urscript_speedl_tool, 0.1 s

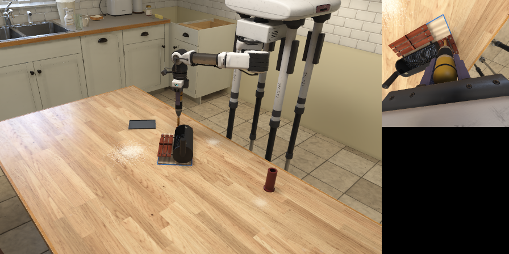R -34 677 1436, 0 100 0, 22 0 98, 36. Base. Camera 891, 2 50 87, 100 -4 0

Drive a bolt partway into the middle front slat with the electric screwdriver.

speedl(in_tool([0.000, 0.000, 0.000, 0.00, 0.00, 0.00]), a=5)
rq_move(255)
set_base([0.000, 0.000, 0.00])
